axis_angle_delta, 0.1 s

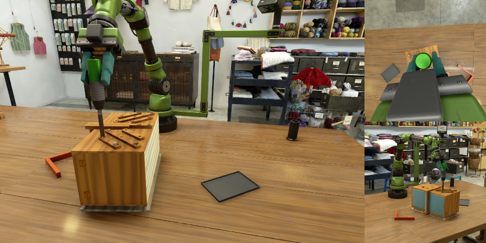R 556 21 326, 57 10 -82, 16 -99 -1, 35. Camera 1021 324 400, -93 -19 -33, -21 98 1

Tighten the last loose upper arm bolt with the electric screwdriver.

position: 0.3 0.6 1.7; rotation: -0.91 -0.41 -0.02 0.1; gripper: 2.5
